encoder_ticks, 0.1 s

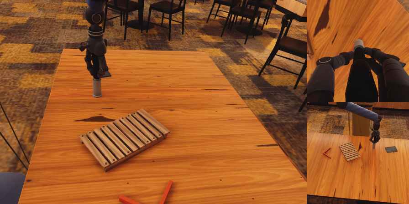R joints 87 -4 -117 97 -64 -7 70, 572 210 127, 1 0 -100, -51 86 0, 17, tips 0 -19 173, 15 23 176, -15 17 175. Torso joints 881. Base. Camera 592 -812 708, 20 79 -58, 98 -18 10
3033,2008,718,3153,1319,1965,2839,17,0,-19,173,15,23,176,-15,17,175,881,0,0,2048

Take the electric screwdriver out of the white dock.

3029,2007,715,3152,1322,1961,2838,1,0,-3,168,15,7,172,-15,7,172,880,0,0,2048
